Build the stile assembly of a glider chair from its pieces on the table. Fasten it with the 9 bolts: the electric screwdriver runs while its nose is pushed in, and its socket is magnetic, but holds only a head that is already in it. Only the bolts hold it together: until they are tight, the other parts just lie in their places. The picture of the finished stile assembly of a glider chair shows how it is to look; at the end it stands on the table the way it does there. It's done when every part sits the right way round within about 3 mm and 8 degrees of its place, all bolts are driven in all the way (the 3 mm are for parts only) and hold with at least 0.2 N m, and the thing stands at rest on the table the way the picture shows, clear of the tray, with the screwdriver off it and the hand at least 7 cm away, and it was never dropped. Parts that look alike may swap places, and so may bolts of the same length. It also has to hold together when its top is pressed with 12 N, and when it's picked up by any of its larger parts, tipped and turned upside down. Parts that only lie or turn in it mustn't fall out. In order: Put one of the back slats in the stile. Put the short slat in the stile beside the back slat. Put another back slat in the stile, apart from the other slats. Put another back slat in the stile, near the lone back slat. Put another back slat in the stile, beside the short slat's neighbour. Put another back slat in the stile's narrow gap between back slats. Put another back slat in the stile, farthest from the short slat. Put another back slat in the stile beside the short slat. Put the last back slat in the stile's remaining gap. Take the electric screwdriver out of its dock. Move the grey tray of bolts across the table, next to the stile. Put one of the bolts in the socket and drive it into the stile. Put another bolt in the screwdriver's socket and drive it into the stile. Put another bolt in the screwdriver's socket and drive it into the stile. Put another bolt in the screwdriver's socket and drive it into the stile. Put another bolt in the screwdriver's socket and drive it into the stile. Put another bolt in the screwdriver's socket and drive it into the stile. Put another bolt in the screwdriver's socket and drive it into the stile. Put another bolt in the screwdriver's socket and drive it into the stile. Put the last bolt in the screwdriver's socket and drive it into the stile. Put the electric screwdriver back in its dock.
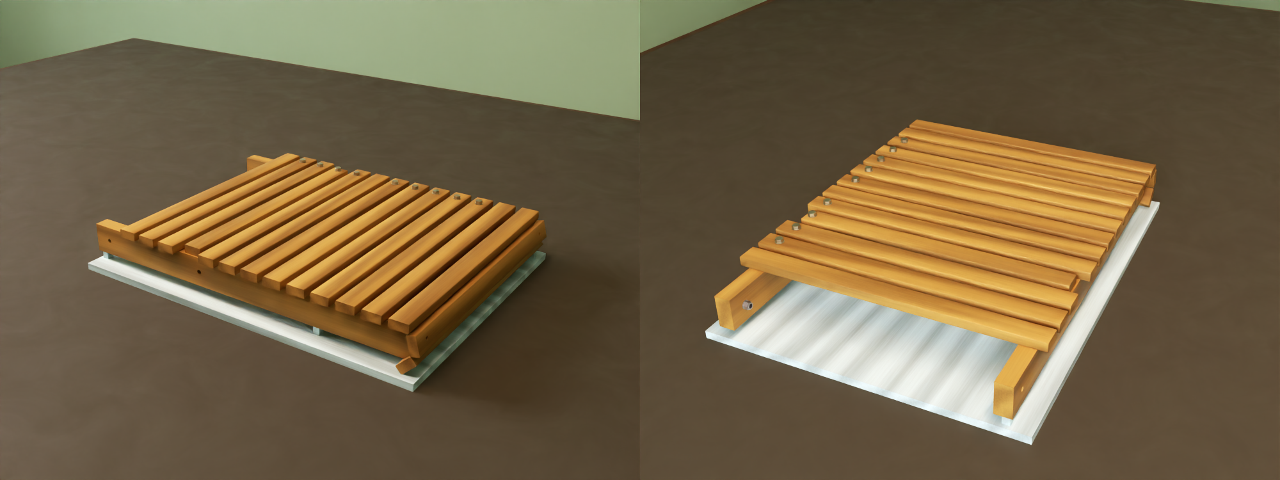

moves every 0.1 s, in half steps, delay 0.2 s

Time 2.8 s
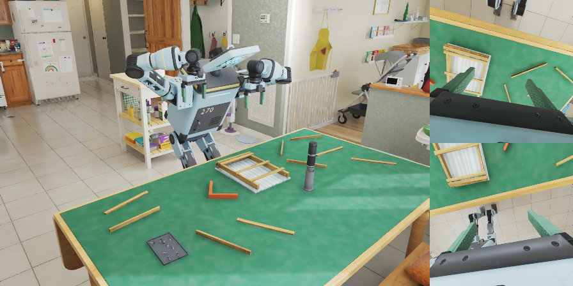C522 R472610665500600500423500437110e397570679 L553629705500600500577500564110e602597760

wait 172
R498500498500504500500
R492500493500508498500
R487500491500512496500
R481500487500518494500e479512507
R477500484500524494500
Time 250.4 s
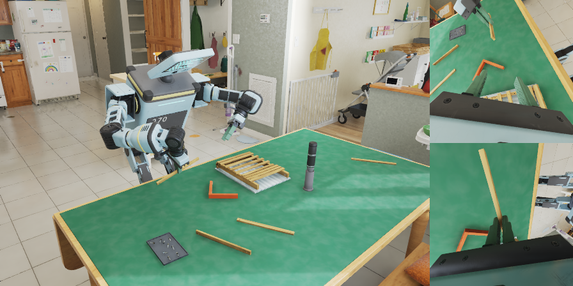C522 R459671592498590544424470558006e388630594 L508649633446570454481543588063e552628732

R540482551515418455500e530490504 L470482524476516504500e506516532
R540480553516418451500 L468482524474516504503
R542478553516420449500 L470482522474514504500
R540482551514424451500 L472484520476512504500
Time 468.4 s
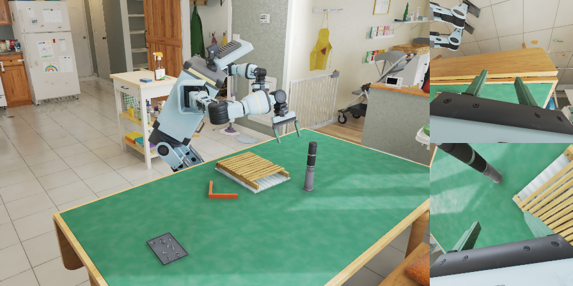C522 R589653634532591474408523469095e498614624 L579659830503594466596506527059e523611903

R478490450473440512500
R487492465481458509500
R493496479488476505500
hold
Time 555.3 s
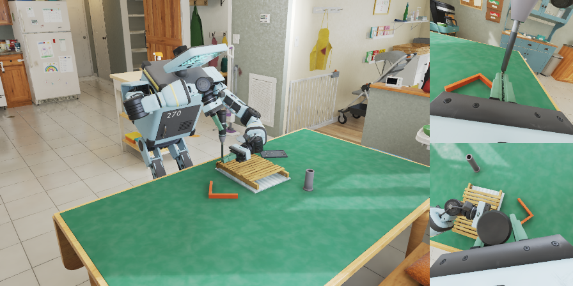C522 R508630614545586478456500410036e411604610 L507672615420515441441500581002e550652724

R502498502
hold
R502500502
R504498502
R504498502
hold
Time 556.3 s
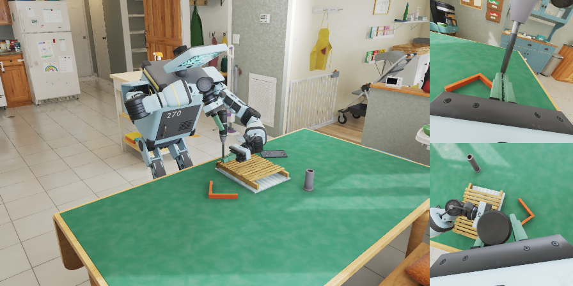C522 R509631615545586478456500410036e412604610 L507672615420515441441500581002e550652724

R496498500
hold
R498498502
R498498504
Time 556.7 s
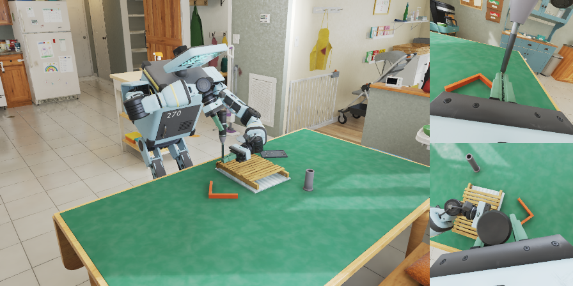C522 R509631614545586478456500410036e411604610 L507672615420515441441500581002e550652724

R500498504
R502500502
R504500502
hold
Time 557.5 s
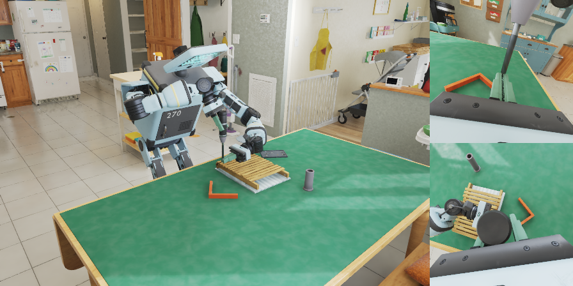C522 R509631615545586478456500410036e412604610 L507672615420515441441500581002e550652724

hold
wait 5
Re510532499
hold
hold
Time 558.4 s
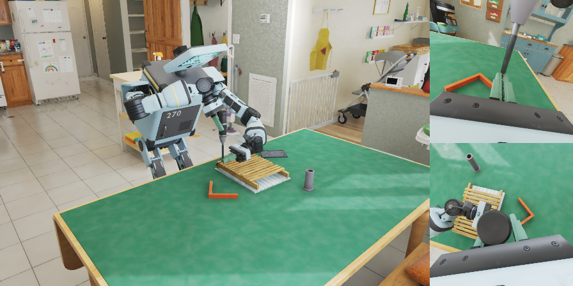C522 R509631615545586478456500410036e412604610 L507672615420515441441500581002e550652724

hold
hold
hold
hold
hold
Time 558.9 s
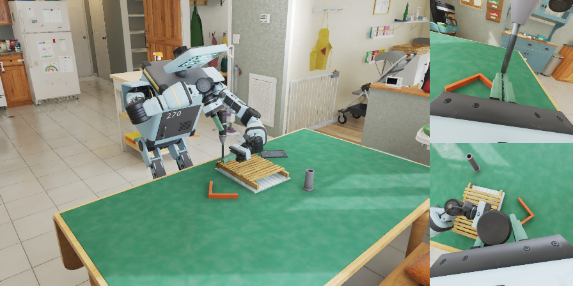C522 R509631615545586478456500410036e413608610 L507672615420515441441500581002e551652724

hold
R500500500500504500500
R500500500500510500500
R500500500498518500500
R500500500498526500500
R500498500500532500500
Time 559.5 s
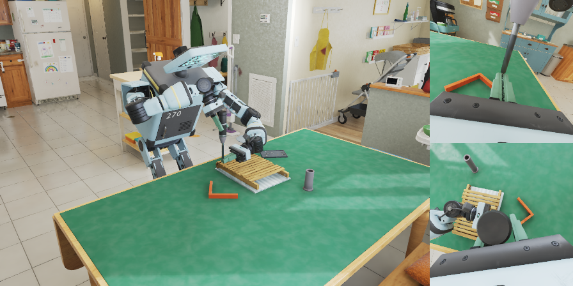C522 R509631615544586476451500413036e413608610 L507672615420515442441500581002e551652724

R500498498500536500500
R498500498500536500500
R498500500500536498500
R498500500500536498500
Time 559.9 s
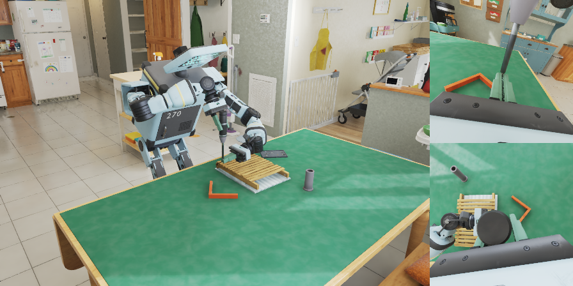C522 R509631614535586464429500429036e419606612 L507672615420515441441500581002e551652724

R500500500500536500500
R500500500500536500500
R498500500500536500500 L500498500500500502500
R498500500500536500500e523478514
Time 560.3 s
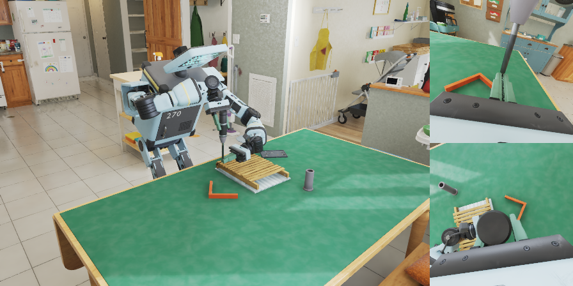C522 R508631614526586457414500448036e423604613 L507672615420515442441500581002e551652724

R498500500500536500500e521466516
R498498500500536500500e521464518 L500496500
R498502502500536500500e521468518 Le506500500
R498500500500538500500e523466520
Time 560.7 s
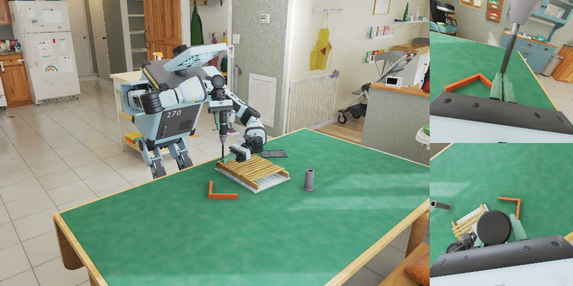C522 R508631614513586451404500473036e428600617 L507672615420515442441500581002e550652724

R498502502500536500500e522472522 Le508506503
R498490500500534498500e518464523
R496508502502530500500e519480519
R500490500498522498500e513474517
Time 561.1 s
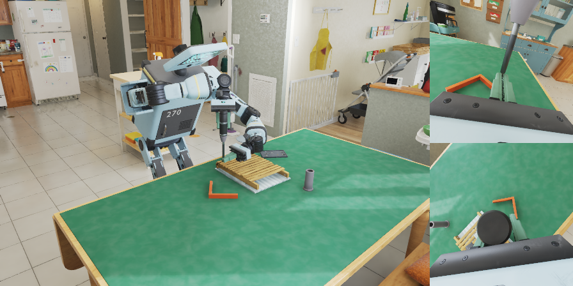C522 R507632614498586450400500504036e434592622 L507673616420515442441499581002e551652724

R500498502498512500500
hold
hold
hold
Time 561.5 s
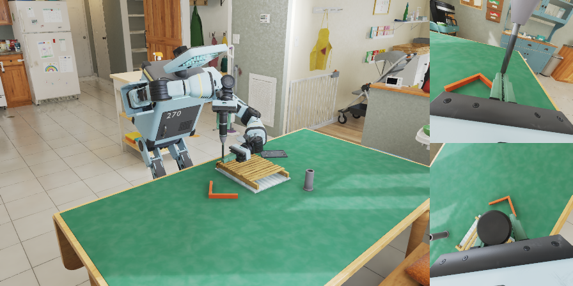C522 R507631614492586449401500515036e437588625 L507672615420515441441500581002e551652724

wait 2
R500498498e498494500
R502498496e498488502
R502498498
R502502504e500488506
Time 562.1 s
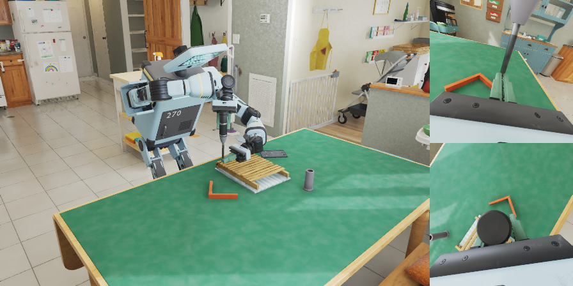C522 R508630614493586450401500514036e436587625 L507671615420515442441500581002e550651723

R500498506
R498496506
R494496504
R494498500502500500500
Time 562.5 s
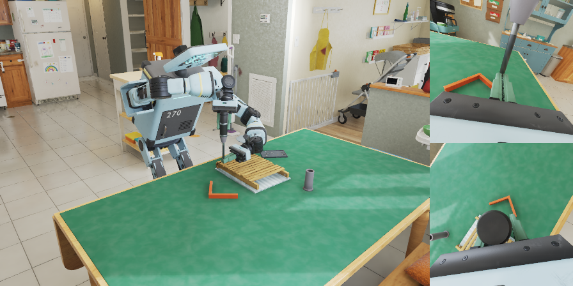C522 R508631614493586449401500514036e436585625 L507672615420515442441500581002e550651724

R496498498
R498498496
R500498496
R504498496
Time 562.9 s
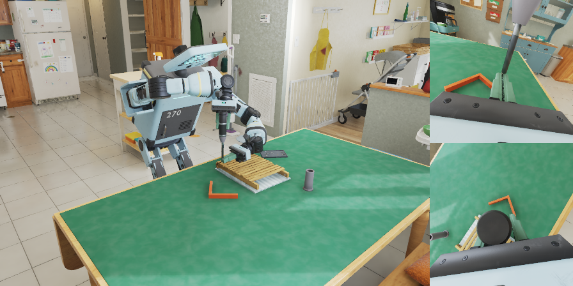C522 R507631614493586450401500514036e435585625 L507672615420515442441500581002e550651724

hold
R504498502 L500500502
R502498504
hold
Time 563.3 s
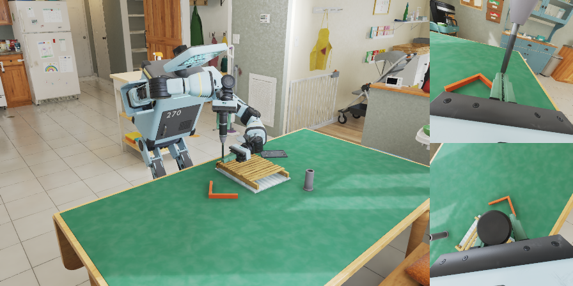C522 R507631613492587450401499514036e436586625 L507672615420515441441500581002e550651724

hold
R500498502
R498498502
R498498500
hold
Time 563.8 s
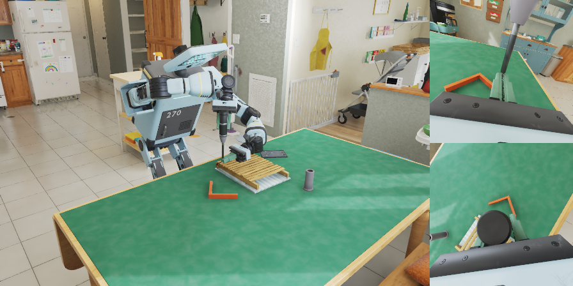C522 R507631614492586450401500514036e436586625 L507672615420515441441500581002e550651724

R500498498
R502498500498494498500
R502498502498488498500
R502496502498478500500
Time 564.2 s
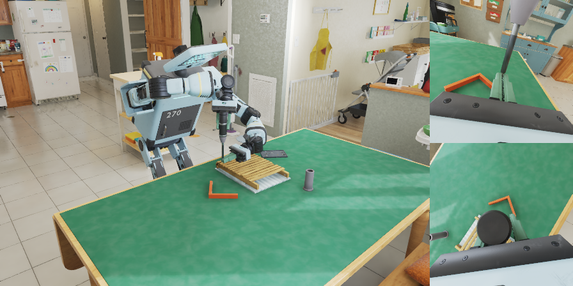C522 R507631614493586450401500514036e436586625 L507672615420515441441500581002e550651724

R502498500500470500500
R502498500500466498500
R502498500500464498500
R504498500500464500500
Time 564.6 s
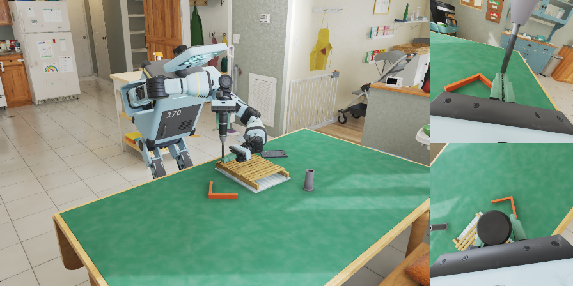C522 R508631614502586450400500496036e431586622 L507672615420515441441500581002e550651724

R504498502500464500500
R502498502500464498500
R502498502500464498500
R502498502500464498500
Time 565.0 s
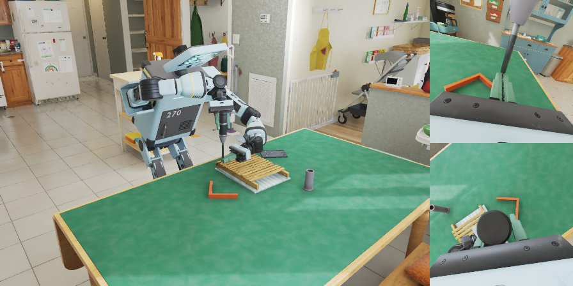C522 R508631614515586452405500469036e425586619 L507672615420515442441500581002e550651724

R502498502500464500500
R500496502500464500500
R500496502500462498500
R502498502500464498500
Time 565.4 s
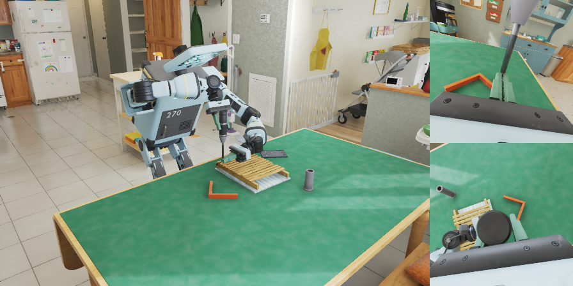C522 R508631614526586457415500447036e420588616 L507672615420515442441500581002e550651724

R502498502500464500500
R502498502500464500500
R500498502500464500500
R500498502500468500500
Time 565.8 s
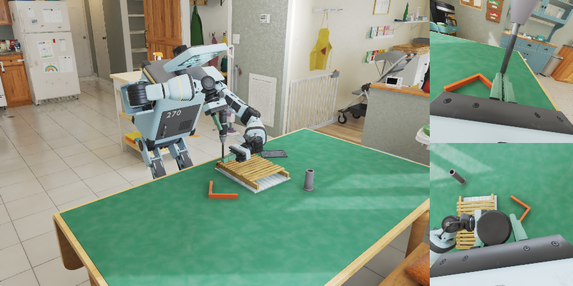C522 R509631614538586466433500426036e414591613 L507672615420515442441500581002e550651724

R500498502500472500500
R500498502500482500500
hold
hold
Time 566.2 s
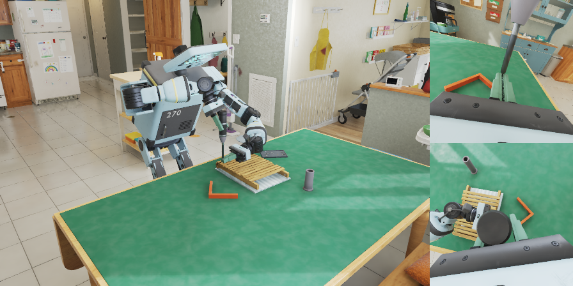C522 R509631615545586477455500411036e409594611 L507672615420515442441500581002e550651724

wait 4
R498496500
hold
hold
R500496502
hold
hold
hold
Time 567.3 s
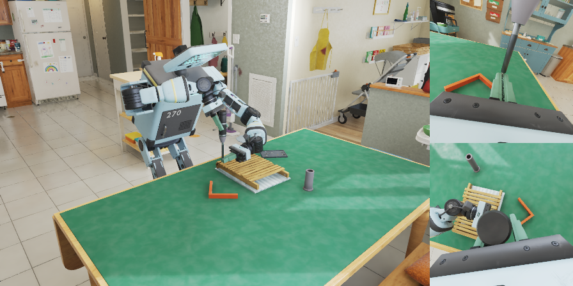C522 R509631615545586478456500410036e409594611 L507672615420515442441500581002e550651724

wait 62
R500496500
R500490500
R500484500
R500478500
R498476500
R498480500 L500502500
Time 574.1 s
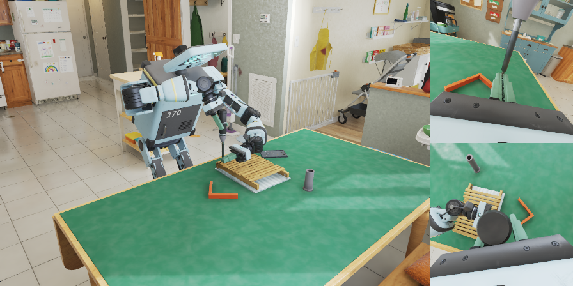C522 R509629615545586478456500410036e409593612 L507672615420515442441500581002e550651724

R498486502
R500492502
hold
hold
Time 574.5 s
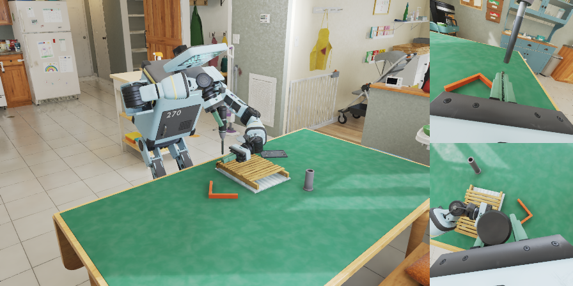C522 R509625615545586478456500410036e409592612 L507672615420515442441500581002e550651724

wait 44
R500500500
R500504500
R500512500
R500516500
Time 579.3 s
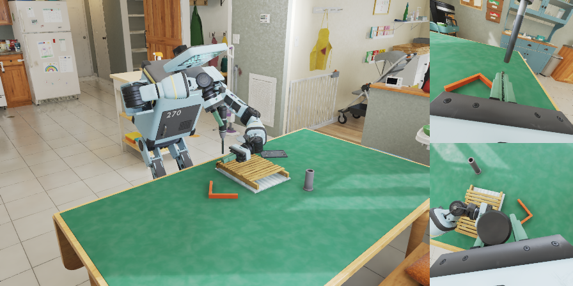C522 R509626615545586478456500410036e410592612 L507672615420515442441500581002e550651724

R500514500
R500508500
hold
R500500502 L500498500
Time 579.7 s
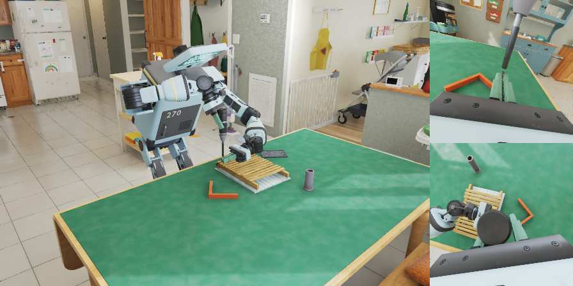C522 R509629615545586478456500410036e410593612 L507672615420515442441500581002e550651724

hold
hold
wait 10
R496500498
R494502498
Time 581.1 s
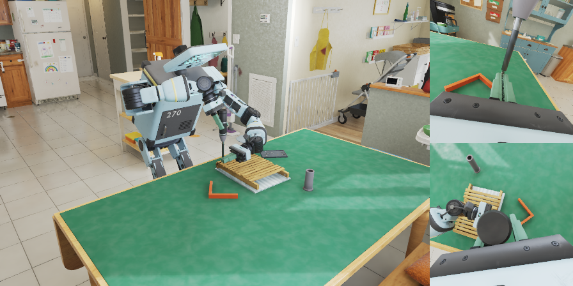C522 R509629615545586478456500410036e410593612 L507672615420515442441500581002e550651724

R496502498
R498502500
hold
hold
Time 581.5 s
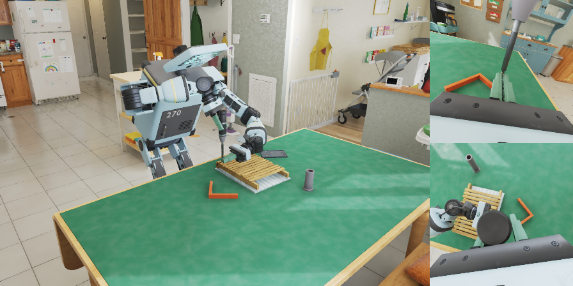C522 R509630614545586478456500410036e409594611 L507672615420515442441500581002e550651724

R500498500
R502498502
R504500502
R504500502
R502498502
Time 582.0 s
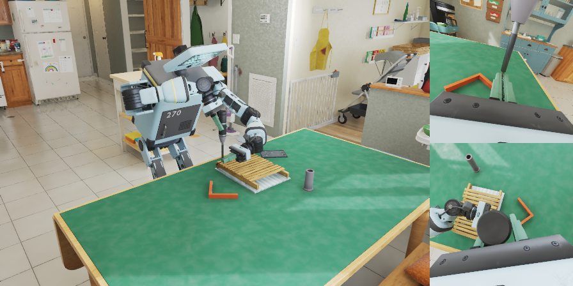C522 R509631615545586478456500410036e409594611 L507672615420515442441500581002e550651724

R502498502
hold
R500500500
R498500498
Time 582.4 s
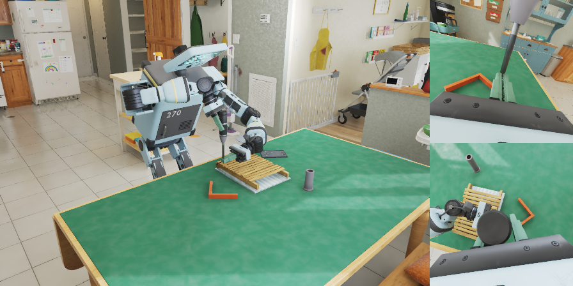C522 R509631615545586478456500410036e410594611 L507672615420515442441500581002e550651724

R496500498
R494500500
hold
hold
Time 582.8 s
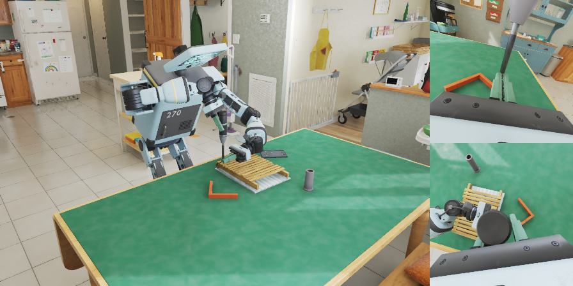C522 R509631614546586478456500410036e409594611 L507672615420515442441500581002e550651724

R498498502
R500500504
hold
R502500502
R504498502
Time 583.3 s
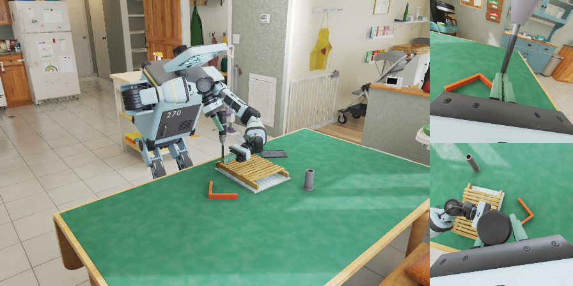C522 R509631615545586477456500410036e409594611 L507672615420515442441500581001e550651724

R502498500
R500500500
R498500500
hold
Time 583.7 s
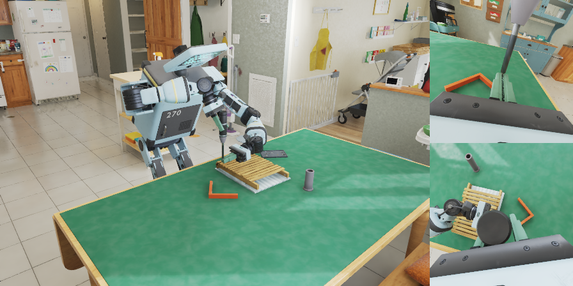C522 R509631615545586477456500410036e410594611 L507672615420515441441500581002e550651724

R500498500
hold
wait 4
Re519582489
Le502504502
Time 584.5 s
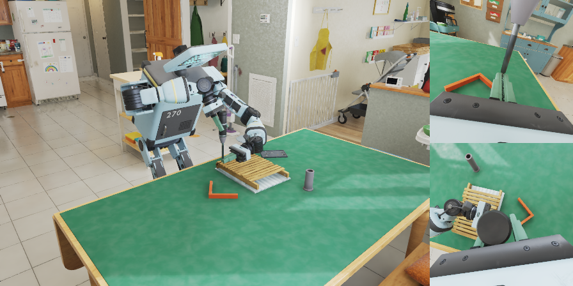C522 R509631615545586478456500410036e409594611 L507672615420515442441500581002e550651724

Re506536496
hold
hold
hold
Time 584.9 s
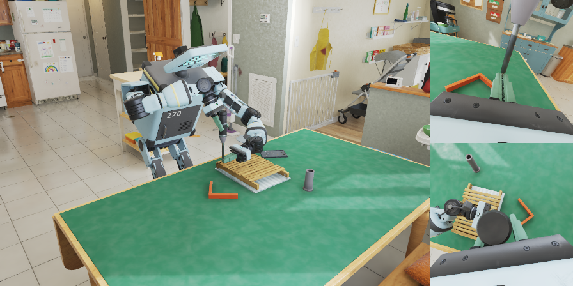C522 R509630615545586477455500410036e412604610 L507671615420515442441500581002e550651723

L500496500
hold
hold
hold
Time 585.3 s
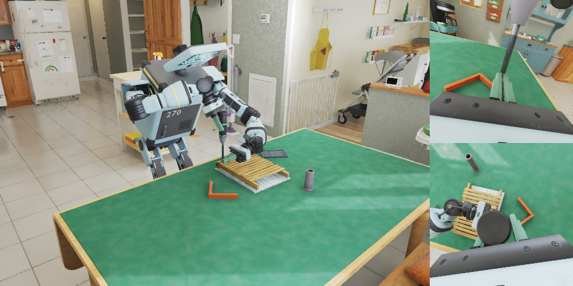C522 R509631615545586478456500410036e412605610 L507672615420515441441500581001e550651724

hold
R500498500500502500500
R500498500500508498500
R500498500500518498500
R500498500500526500500
R500498500500532500500
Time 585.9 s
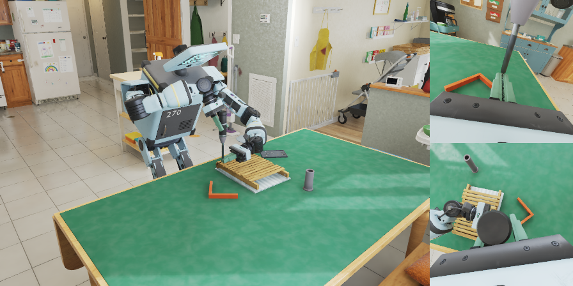C522 R509631614544586476452500412036e412604610 L507672615420515441441500581001e550651724

R498498498500536498500
R498498498500536498500
R500498498500536500500
R500498500498538500500
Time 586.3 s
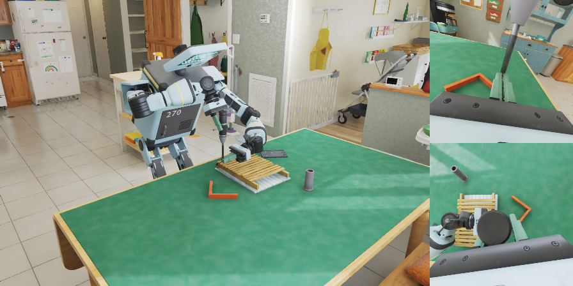C522 R509631614536586465429500429036e417602612 L507672615420515441441500581001e550651724

R498498500498538498500
R498498500500536498500
R498498500500536498500
R498496500500536500500
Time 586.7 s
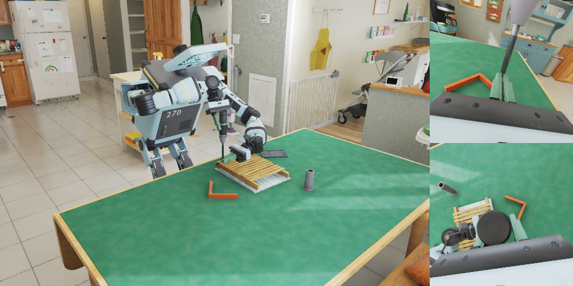C522 R508631614526586457414500449036e422600614 L507672615420515441441500581001e550651724

R498496500500536500500e525476516
R498496500498536498500e521464518
R498496500498536498500e523462520 Le502502500
R498500500500536500500e524468522
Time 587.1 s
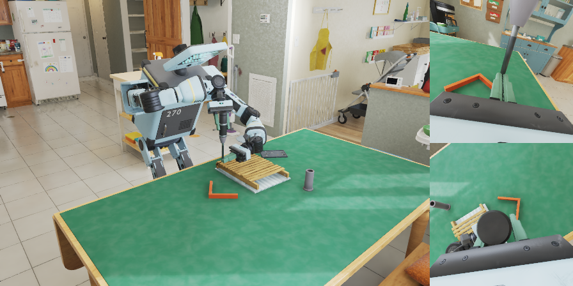C522 R508631614512586451403500477036e429596618 L507671615420514441441500581001e549650723

R500498500500536500500e526470524
R500490500498536498500e522466524
R498494500498530498500e520470522
R498498500498522500500e515476517
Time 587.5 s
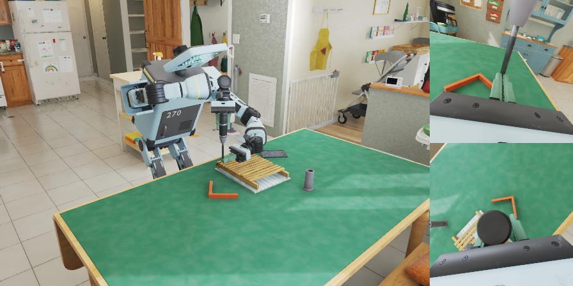C522 R508631614498587450400500504036e434589623 L507672615420515441441500581001e550651724

R500498500
hold
R500498500498500498500
hold
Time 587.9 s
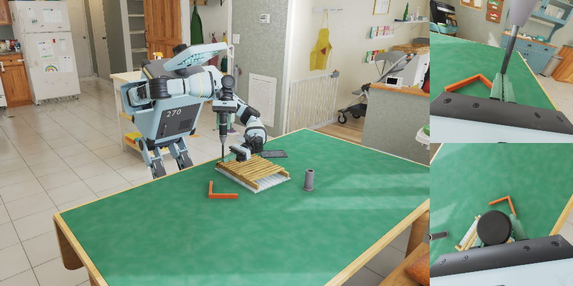C522 R507631614492587450401499514036e436586625 L507672615420515441441500581001e550651723

hold
hold
hold
hold
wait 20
